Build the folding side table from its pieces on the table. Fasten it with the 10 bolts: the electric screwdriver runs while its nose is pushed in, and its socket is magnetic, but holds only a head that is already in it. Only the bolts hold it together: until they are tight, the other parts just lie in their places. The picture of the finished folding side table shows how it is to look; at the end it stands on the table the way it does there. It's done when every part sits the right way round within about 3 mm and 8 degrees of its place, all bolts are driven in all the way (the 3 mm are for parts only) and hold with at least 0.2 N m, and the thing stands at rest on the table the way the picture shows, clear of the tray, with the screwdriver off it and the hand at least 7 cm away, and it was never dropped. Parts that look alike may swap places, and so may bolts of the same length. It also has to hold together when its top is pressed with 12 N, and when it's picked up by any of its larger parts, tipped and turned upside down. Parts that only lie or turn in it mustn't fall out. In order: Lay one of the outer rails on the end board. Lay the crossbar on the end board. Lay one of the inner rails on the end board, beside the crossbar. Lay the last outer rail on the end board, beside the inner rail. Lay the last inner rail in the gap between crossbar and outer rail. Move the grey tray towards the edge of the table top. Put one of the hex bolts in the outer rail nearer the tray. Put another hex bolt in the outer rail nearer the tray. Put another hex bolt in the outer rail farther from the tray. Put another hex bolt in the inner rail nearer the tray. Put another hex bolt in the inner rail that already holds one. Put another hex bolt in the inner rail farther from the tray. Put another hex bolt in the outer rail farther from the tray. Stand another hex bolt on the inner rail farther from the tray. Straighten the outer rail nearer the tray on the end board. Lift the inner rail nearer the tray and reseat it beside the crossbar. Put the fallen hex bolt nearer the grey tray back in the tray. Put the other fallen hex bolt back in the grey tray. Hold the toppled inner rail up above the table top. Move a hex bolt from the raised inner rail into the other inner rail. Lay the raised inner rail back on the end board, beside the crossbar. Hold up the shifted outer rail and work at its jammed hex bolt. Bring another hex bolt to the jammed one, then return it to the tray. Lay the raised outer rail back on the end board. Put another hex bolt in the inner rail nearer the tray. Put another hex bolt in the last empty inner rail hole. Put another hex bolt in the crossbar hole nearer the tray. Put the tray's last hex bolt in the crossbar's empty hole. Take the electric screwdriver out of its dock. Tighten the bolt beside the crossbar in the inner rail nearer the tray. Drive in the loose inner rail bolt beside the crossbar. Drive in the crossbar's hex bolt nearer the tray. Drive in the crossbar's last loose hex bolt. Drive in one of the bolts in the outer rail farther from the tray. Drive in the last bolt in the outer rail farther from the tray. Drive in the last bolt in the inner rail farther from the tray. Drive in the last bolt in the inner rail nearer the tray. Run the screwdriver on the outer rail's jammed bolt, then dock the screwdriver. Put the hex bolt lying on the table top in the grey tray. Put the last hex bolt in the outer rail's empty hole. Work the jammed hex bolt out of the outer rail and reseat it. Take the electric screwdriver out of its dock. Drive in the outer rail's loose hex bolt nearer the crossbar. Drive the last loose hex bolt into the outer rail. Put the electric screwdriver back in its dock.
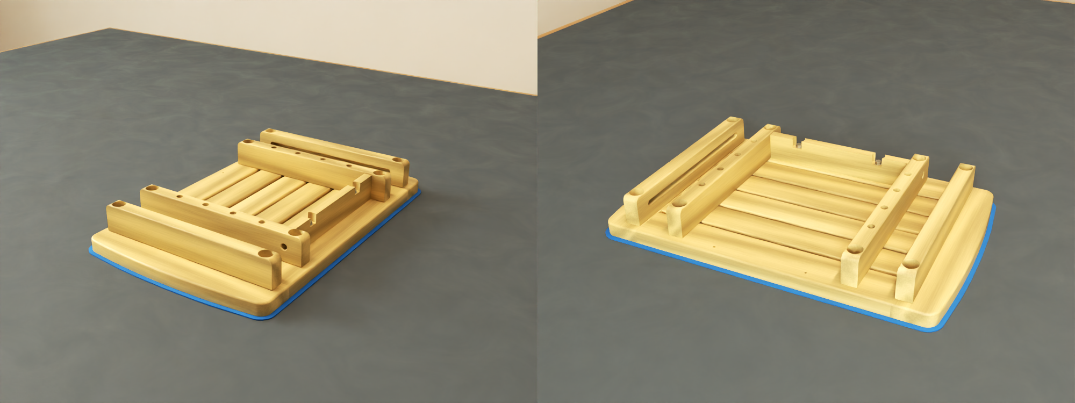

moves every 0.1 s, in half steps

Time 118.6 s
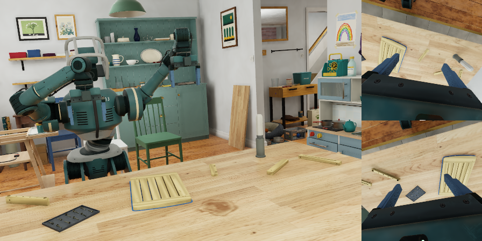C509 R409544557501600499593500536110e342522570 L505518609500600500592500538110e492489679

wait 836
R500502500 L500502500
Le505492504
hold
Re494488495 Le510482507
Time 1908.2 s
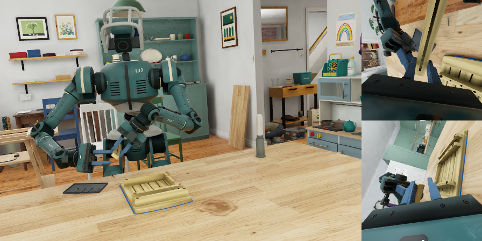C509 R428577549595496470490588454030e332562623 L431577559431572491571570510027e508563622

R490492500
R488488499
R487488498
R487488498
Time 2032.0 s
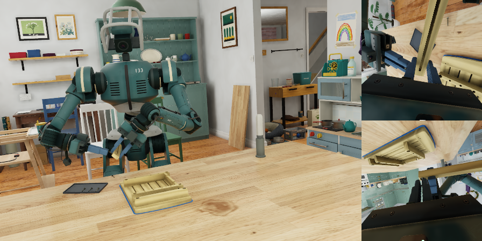C509 R425573551594534506494501600006e343565617 L431578559431572491571569510027e508563622

hold
hold
hold
hold
hold
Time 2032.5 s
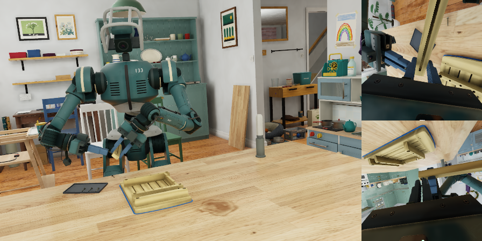C509 R425573551594534506494501600006e343565617 L431578559431572491571569510027e508563622

hold
hold
hold
hold
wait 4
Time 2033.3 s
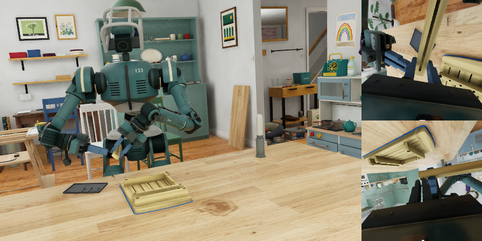C509 R425573551594534506494501600006e343565617 L431578559431572491571569510027e508563622

hold
hold
hold
hold
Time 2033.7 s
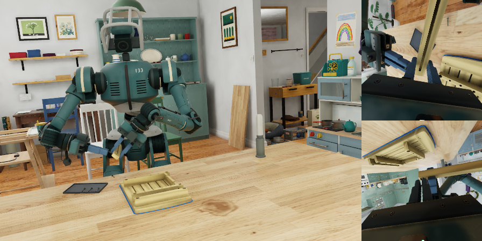C509 R425573551594534506494501600006e343565617 L431578559431572491571569510027e508563622

hold
hold
hold
R503506502
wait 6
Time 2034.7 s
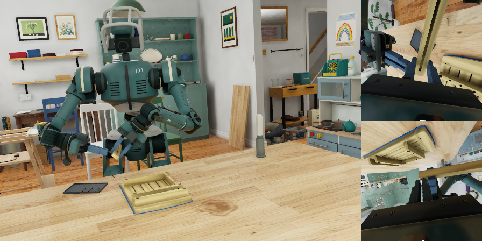C509 R425573552594534506494501600006e343565617 L431578559431572491571569510027e508563622

hold
hold
hold
hold
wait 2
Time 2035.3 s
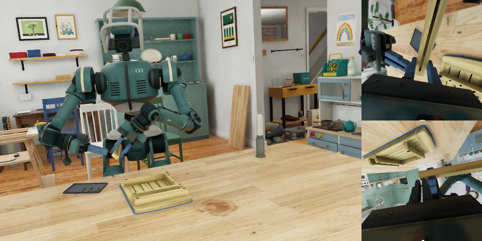C509 R425573552594534506494501600006e343565617 L431578559431572491571569510027e508563622

hold
hold
hold
hold
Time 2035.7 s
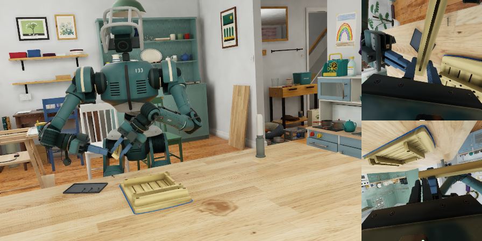C509 R425573552594534506494501600006e343565617 L431578559431572491571569510027e508563622

hold
hold
hold
hold
hold
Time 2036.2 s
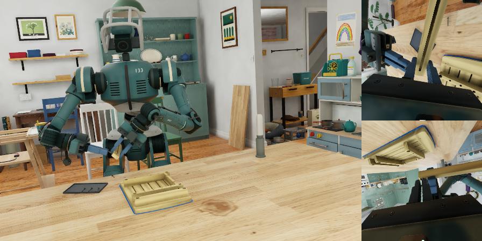C509 R425573552594534506494501600006e343565617 L431578559431572491571569510027e508563622

hold
hold
hold
hold
hold
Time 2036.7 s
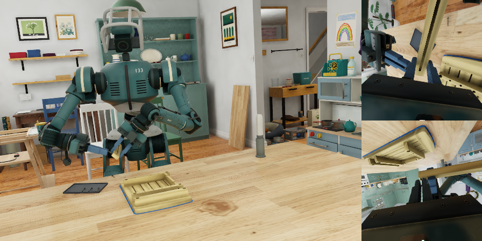C509 R425573552594534506494501600006e343565617 L431578559431572491571569510027e508563622

hold
hold
hold
hold
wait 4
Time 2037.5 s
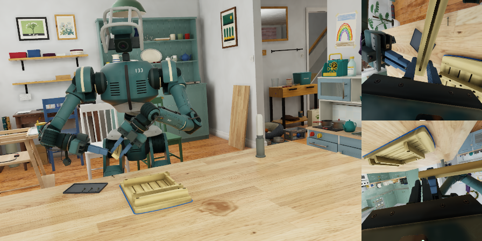C509 R425573552594534506494501600006e343565617 L431578559431572491571569510027e508563622

hold
hold
hold
hold
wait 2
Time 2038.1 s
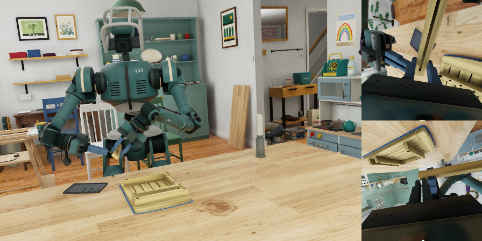C509 R425573552594534506494501600006e343565617 L431578559431572491571569510027e508563622

hold
hold
hold
R506508502
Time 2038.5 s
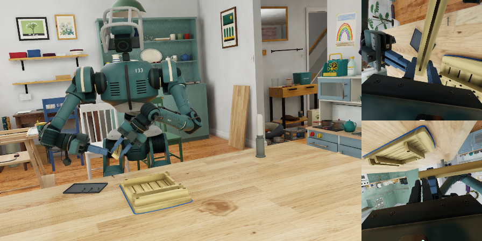C509 R425573552594534506494501600006e343565617 L431578559431572491571569510027e508563622

hold
R508510503
R508512503
R508514503
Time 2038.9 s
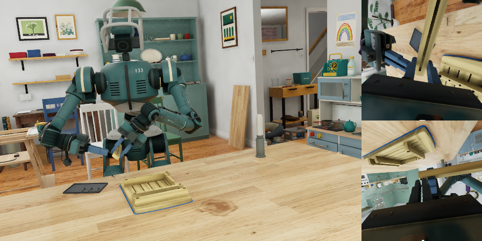C509 R425574552594534505494501600006e343565617 L431578559432572491572569511027e508563622

R508514503
R510514503
R510514503
hold
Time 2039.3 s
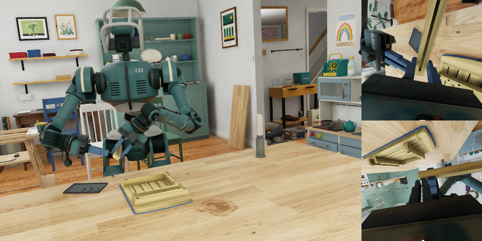C509 R425574551594534506494501600006e344565617 L432578559432573491572568511027e508563622

hold
hold
hold
hold
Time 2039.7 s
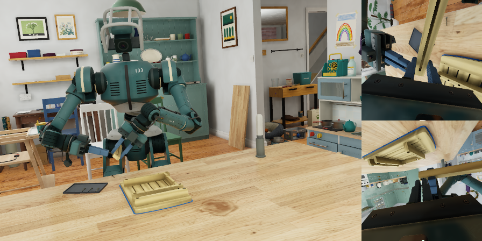C509 R425574551594534505494501600006e344565617 L432578559432573491572568511027e508563622

hold
hold
hold
hold
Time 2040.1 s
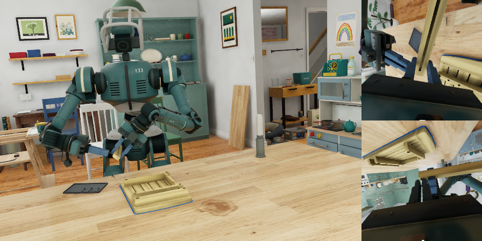C509 R425574551594534505494501600006e344565617 L432578559432573491572568511027e508563622

hold
hold
hold
hold
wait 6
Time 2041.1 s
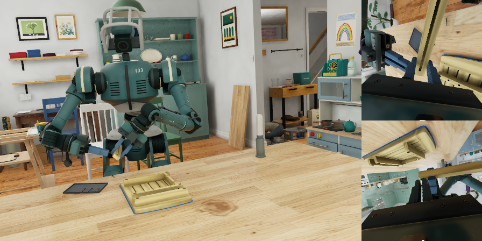C509 R425574551594534505494501600006e344565617 L432578559432573491572568511027e508563622

hold
hold
hold
hold
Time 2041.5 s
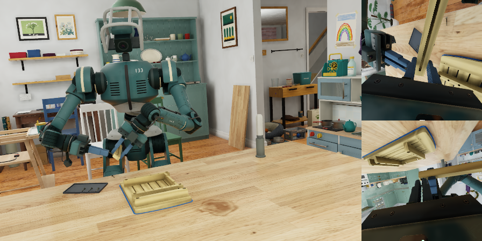C509 R425574551594534505494501600006e344565617 L432578559432573491572568511027e508563622

hold
hold
hold
hold
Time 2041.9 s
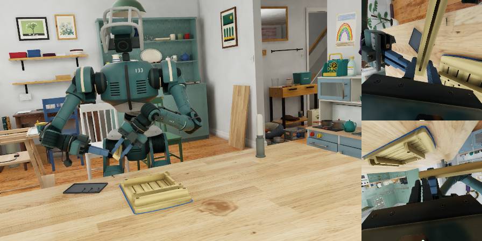C509 R425574551594534505494501600006e344565617 L432578559432573491572568511027e508563622

hold
hold
hold
hold
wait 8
